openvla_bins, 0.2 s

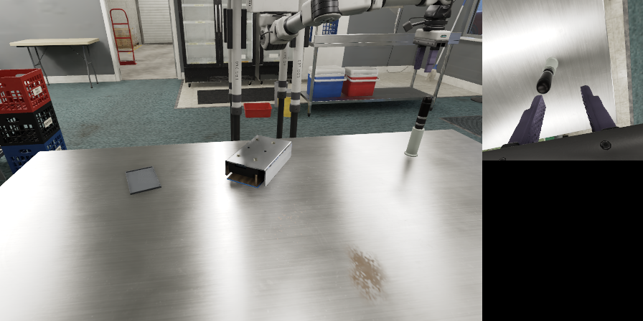R 641 -329 1025, 1 88 47, -9 -47 88, 48. Base. Camera 520, -1 -88 -47

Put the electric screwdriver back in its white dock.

115 93 133 128 128 128 111 128 128 128
